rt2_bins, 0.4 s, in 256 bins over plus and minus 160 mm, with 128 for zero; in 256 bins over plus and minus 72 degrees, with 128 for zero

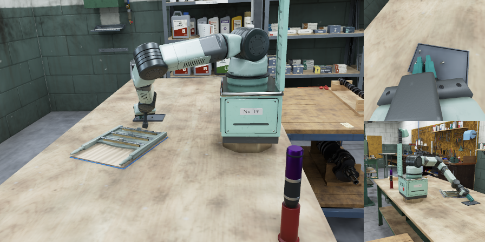R 486 -282 784, 33 -76 -56, -91 -41 0, 10. Camera 81 1213 1284, 13 -93 -33, -99 -12 -5

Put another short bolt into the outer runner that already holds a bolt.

0 127 128 127 128 128 128 227
